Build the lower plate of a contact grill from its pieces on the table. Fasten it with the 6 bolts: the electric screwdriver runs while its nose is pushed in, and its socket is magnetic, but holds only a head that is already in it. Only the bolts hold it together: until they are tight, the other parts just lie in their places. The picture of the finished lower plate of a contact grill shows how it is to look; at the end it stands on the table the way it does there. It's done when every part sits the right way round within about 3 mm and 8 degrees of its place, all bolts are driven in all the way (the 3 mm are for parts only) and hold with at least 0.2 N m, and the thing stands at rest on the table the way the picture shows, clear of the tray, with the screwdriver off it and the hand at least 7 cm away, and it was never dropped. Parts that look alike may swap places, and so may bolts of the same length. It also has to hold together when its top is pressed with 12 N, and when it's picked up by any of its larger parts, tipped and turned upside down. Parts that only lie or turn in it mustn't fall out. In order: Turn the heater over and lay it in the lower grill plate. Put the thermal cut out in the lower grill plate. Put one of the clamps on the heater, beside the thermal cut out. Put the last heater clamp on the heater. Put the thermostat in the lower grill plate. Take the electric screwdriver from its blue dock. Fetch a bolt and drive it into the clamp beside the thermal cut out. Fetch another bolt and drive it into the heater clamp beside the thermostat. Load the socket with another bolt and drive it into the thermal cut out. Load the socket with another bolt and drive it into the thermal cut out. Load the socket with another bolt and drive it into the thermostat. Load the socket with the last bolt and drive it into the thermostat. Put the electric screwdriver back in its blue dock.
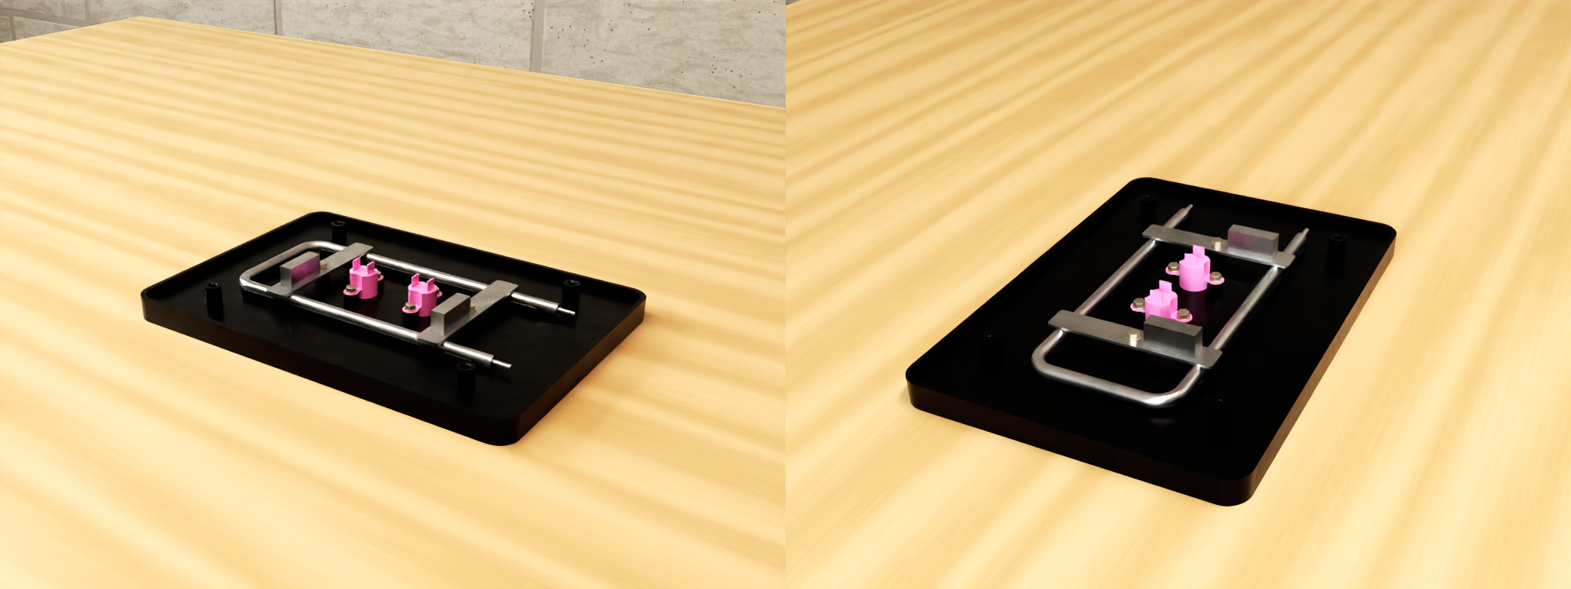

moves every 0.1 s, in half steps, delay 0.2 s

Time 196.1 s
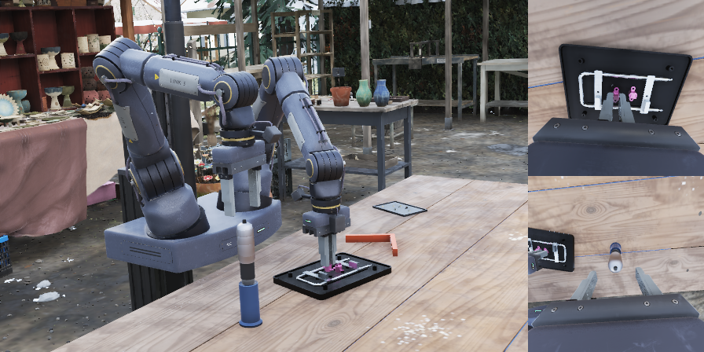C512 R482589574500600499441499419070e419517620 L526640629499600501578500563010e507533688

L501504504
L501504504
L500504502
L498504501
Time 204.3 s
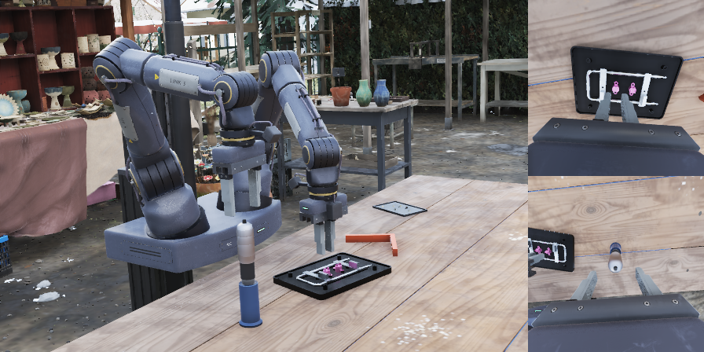C512 R482589574500600499441499419070e419517620 L525632629500600500577500563019e505529691

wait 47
R500500502
R500506502
R499516504
R499526504
R500538502
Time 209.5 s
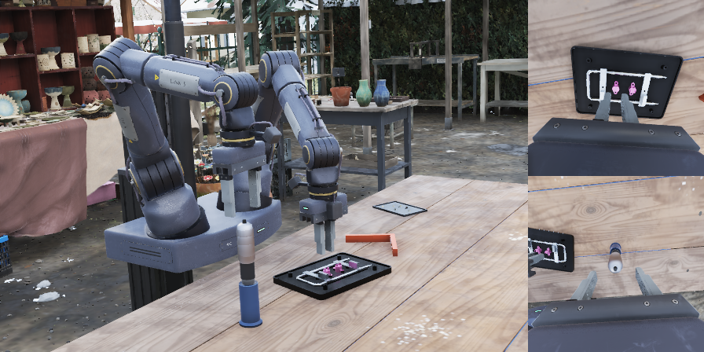C512 R482590574500600499441499419070e419517620 L525632629500600500577500563019e505529691

R501548502
R501552504
R499554504
R497550503
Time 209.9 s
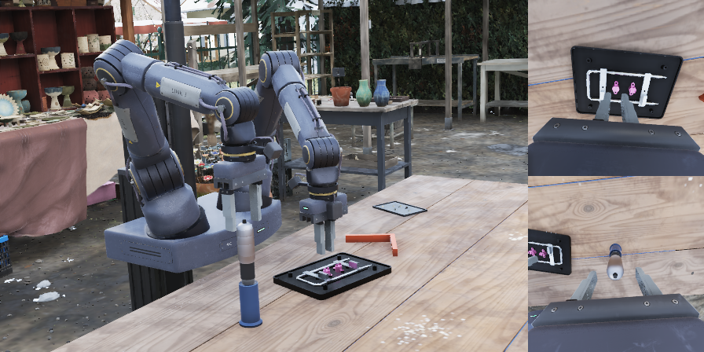C512 R482598574500600499441500419070e420519618 L525632629500600500577500563019e505529691

R500544502
R500534502
R500522502
R500510502
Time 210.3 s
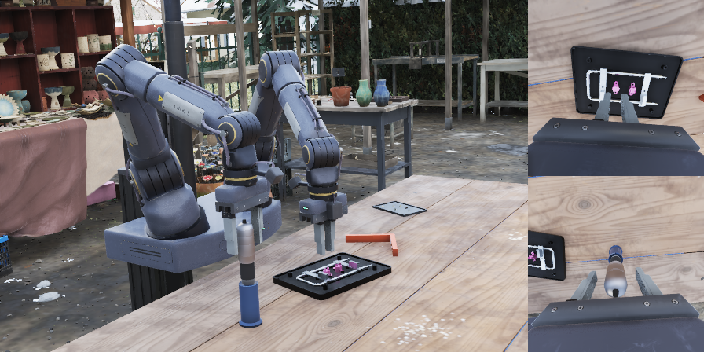C512 R482611574500600499441500419070e422522614 L525632629500600500577500563019e505529691

R499502504
hold
R500498502
R500498502500500500460
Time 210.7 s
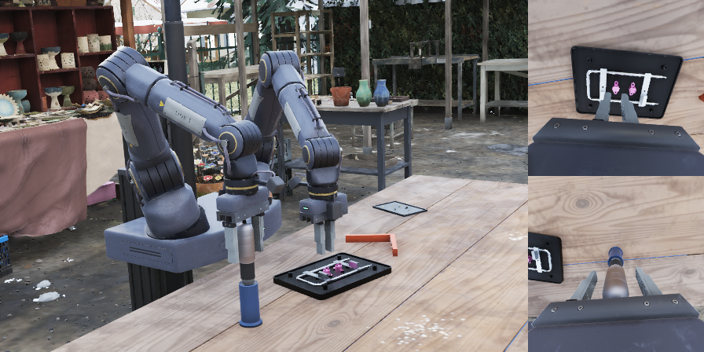C512 R482613574500600499441499419070e422522614 L525632629500600500577500563019e505529691

R500498502500500500460
R500498502500500500460
R500498502500500500460
R500498502498500500460
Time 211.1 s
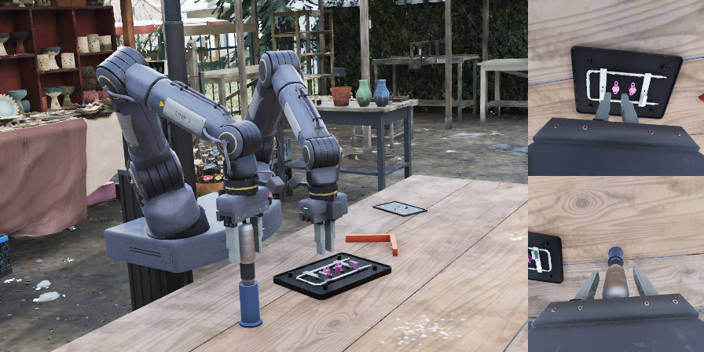C512 R482613574500600499441500419055e422522614 L525632629500600500577500563019e505529691

R500498502498500500465
hold
hold
hold
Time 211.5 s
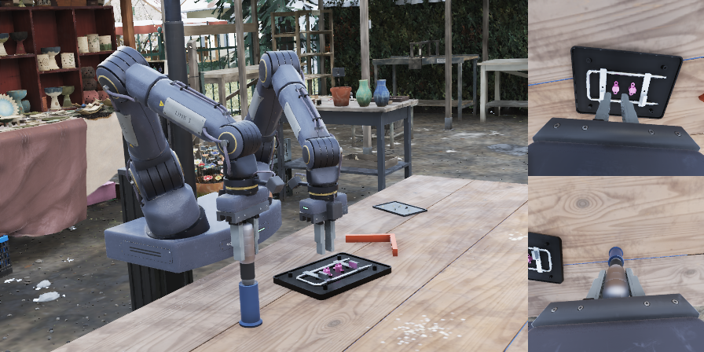C512 R482613574500600499441500419035e422522614 L525632629500600500577500563019e505529691

hold
R500496502 L502498507500500500492
R500492502 L505500514500498500500
R500486502 L512500526500494500500
R500478502 L519498542500488500500
R501466504 L527496558500484500500
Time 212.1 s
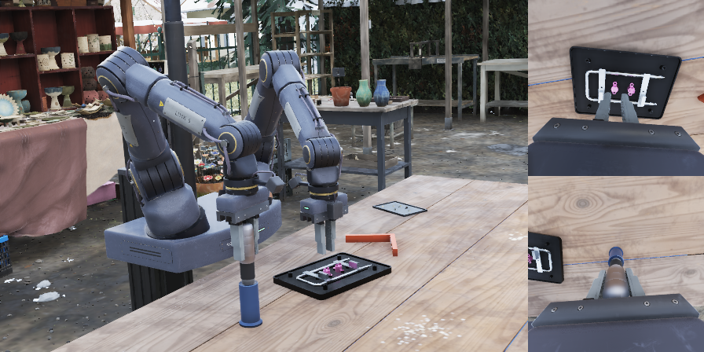C512 R482613574500600499441500419035e422522614 L526632630500600501577500564019e506529692

R501454504 L537498575500480500500
R501442502 L543500585500478500500
R500432502 L544500589500476500500
R501426506 L543500593500476500500
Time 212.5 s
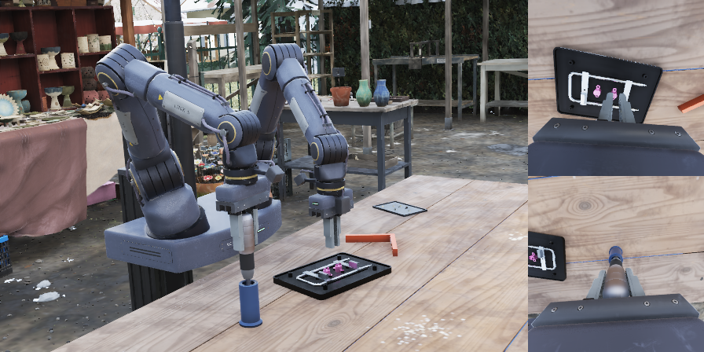C512 R482607574500600499441499419035e421520616 L532632641500600501569500572011e508524698

R502422511 L545500593500476500500
R507430520 L546500591500476500500
R512440534 L548500592500476500500
R519458550 L546500591500476500500
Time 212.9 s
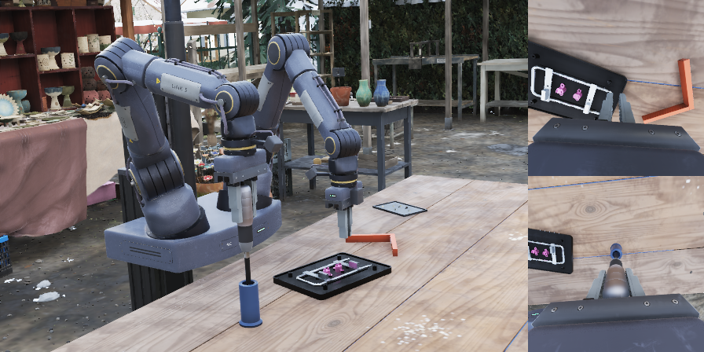C512 R482592575500600499441499419035e420517621 L542632660500600500556500583011e512518708

R525472566e497492512 L545500593500476500500
R531486577 L544498591500476500500
R533494586 L544498591502476500500
R536498591 L544498589502476500500
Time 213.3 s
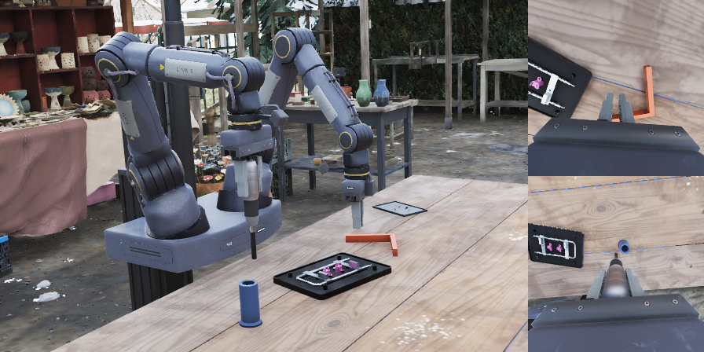C512 R486583584500600499441499419035e419514625 L552633679499600500540500592011e517515718

R536500591 L544498591500476498500
R538500591 L546498591500474498500
R536500591 L544498591500476500500
R537502593 L545500593500476500500
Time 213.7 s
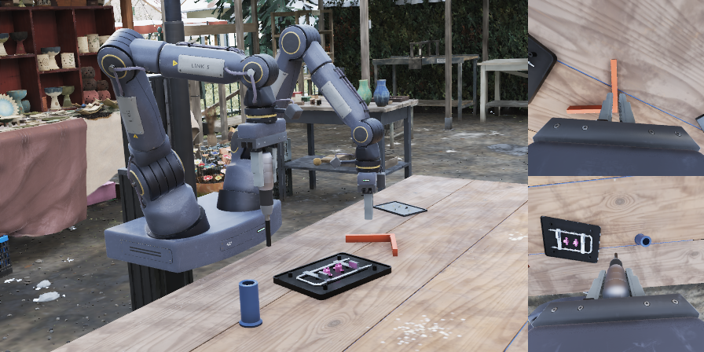C512 R494583603500600499441499419035e420513628 L562632698500600500522500598011e521513728

R538502591 L544500591500476500500
R538502589 L544498589500476500500
R538502591 L544498589500474500500
R536502591 L542498588502476499500e518510519
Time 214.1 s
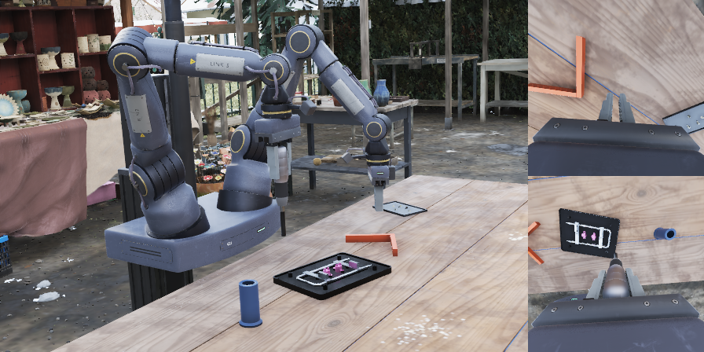C512 R504584625500600499441499419035e427512628 L573633720499600500502500600011e526514739

R534502590 L543496587502476499500
R536502591 L544496589500476500500
R538502591e565512501 L546498589500476500500
R536502591 L544500589500476500500
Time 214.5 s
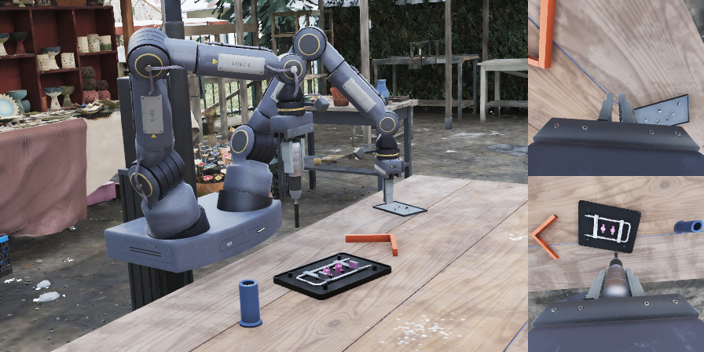C512 R511585642500600499441499419035e435513628 L582632736499600500486500599011e529515742

R535502587 L544500591500474498500
R531502577 L542498588500476498500
R524502563 L543498585500478500500
R517500547 L539498575500478500500
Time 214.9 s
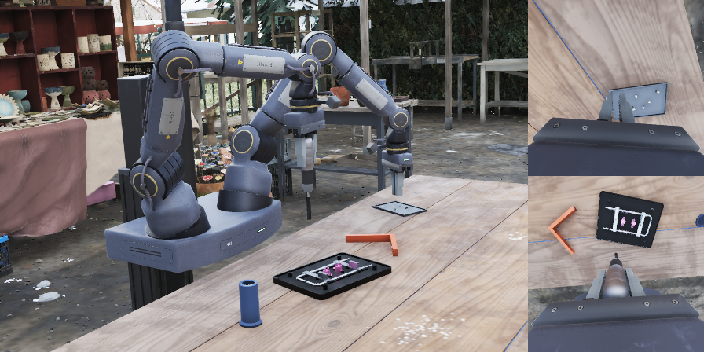C512 R520586661500600499441499419035e449515629 L593632756500600500468500595011e536520748

R511500531 L530498563502482500500
R504498517 L523498549502486499500
L513498532500492498500
L506498518500496498500
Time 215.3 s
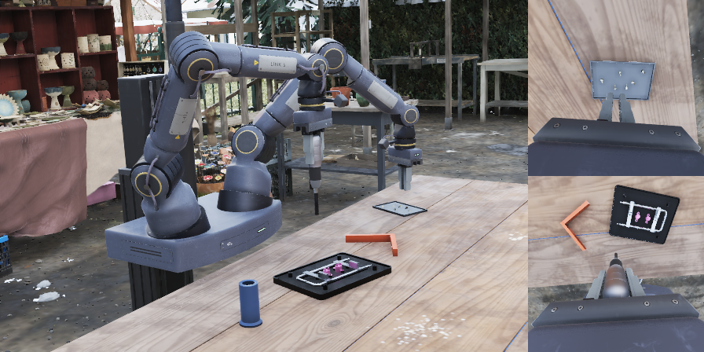C512 R525587672500600499441499419035e457517633 L602632773499600500452500588011e543526753

L502498507
hold
hold
hold
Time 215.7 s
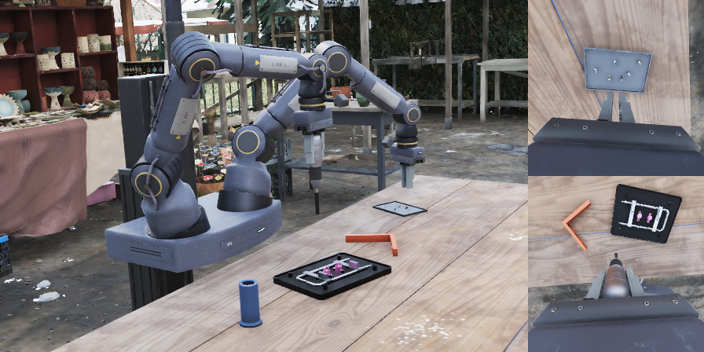C512 R525587673500600499441499419035e457517633 L604632777500600500450500586011e544527754

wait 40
L494498499500498500500
L489500495500494500500
L482506488500490500500
L472512479500484500500
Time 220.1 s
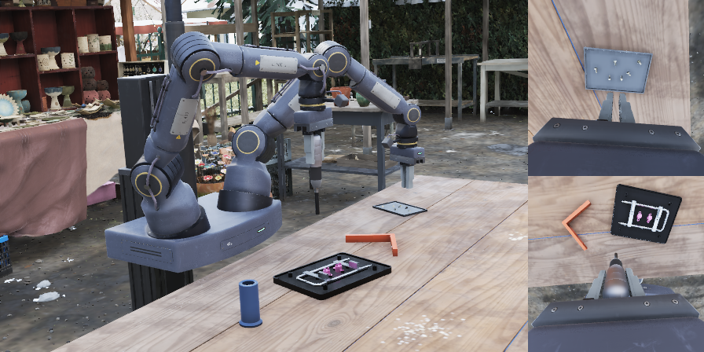C512 R525587673500600499441499419035e457517633 L603633776500600500448500585011e544527753

L465520475500478500500
L464526477500478500500
L470530480500482500500
L479530487500488500500
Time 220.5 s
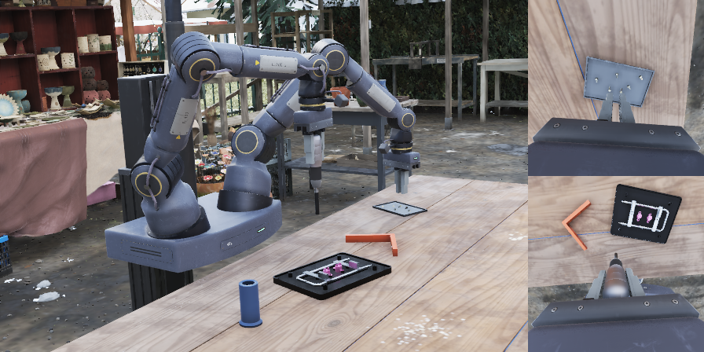C512 R525587672500600499441499419035e457517633 L598636772499600500438500578011e543526751

L487528493
L495520497
L498510500500500498500
L498504500
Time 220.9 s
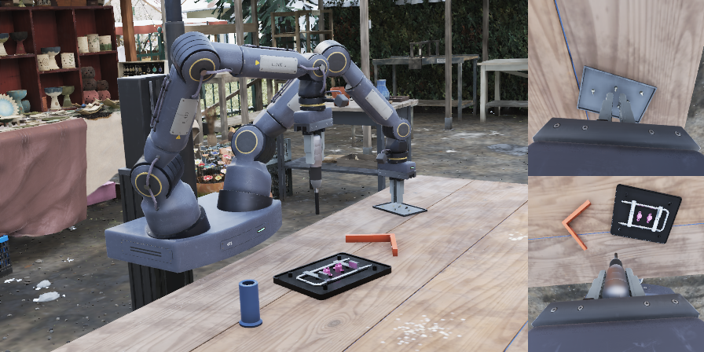C512 R525587673500600499441499419035e457517633 L594643770499600500432499574011e544527750

L496502499
hold
hold
hold
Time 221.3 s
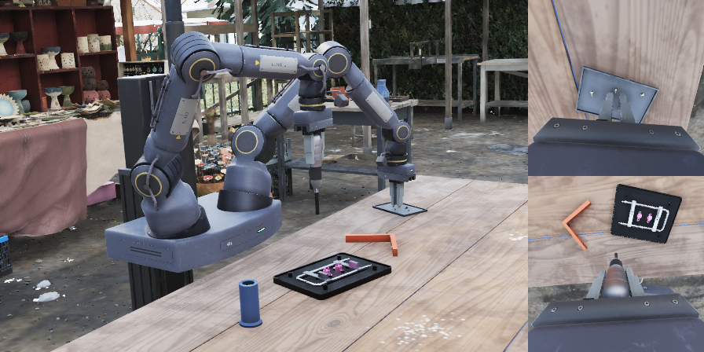C512 R525587673500600499441499419035e457517633 L594644770500600500432500574011e545527750

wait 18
L498498500500498500500
L498500500500496500500
L498502500500494500500
L498504500500492500500
L498506500500492500500
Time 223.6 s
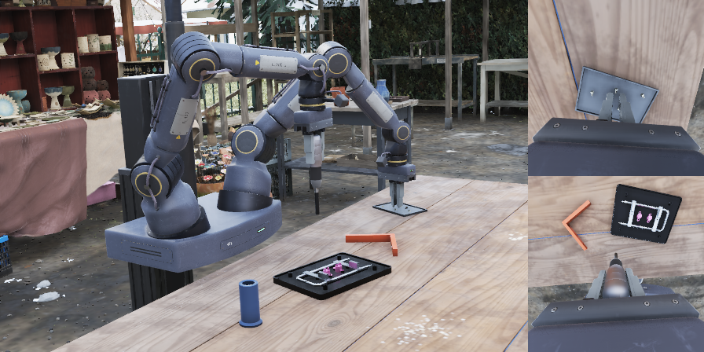C512 R525587673500600499441499419035e457517633 L594645770500600500431500572011e545528749

L498506501500494500500
L498504501500494500500
L498504500
L498504500
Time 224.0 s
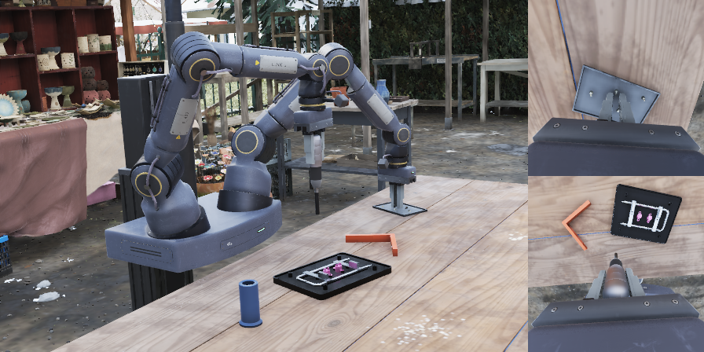C512 R525587673500600499441499419035e457517633 L594646770499600500427499569011e546529749

L498504500
L498504500
L498504500
L498504500
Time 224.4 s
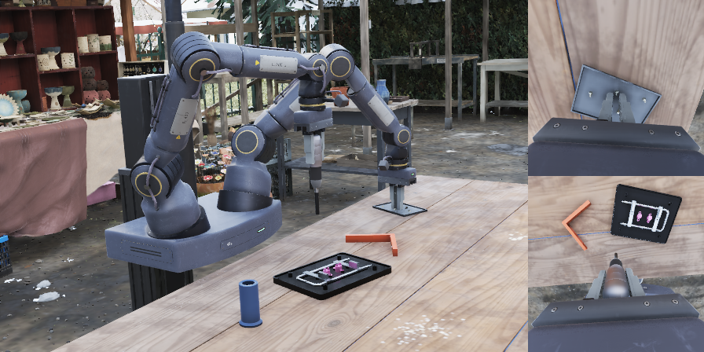C512 R525587673500600499441499419035e457517633 L594648770499600500427499568011e547530749

L498498500
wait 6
L496500499
L496500499500500500490
hold
hold
hold
L496502501500500500500
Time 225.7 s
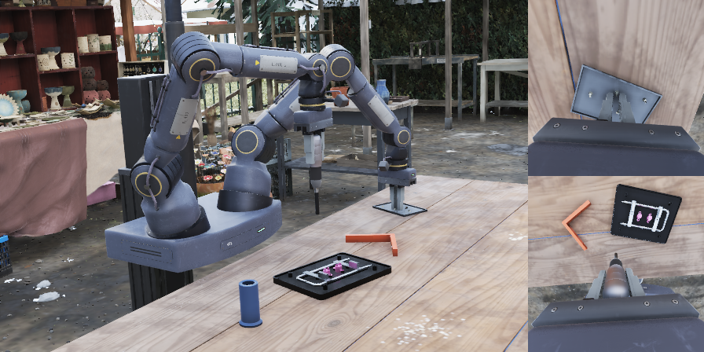C512 R525587673500600499441499419035e457517633 L594648770500600500427500568011e547530749

hold
hold
hold
hold
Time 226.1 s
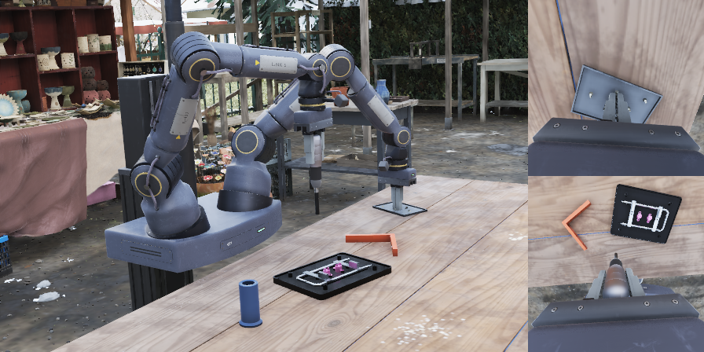C512 R525587672500600499441499419035e457517633 L594648770500600500427500568002e547530749

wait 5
L496498501
R496498499 L496496501
R497504497 L498488500
R497508497 L498476500
R497510497 L495464497498500500500
R496508499 L490458489496500501500
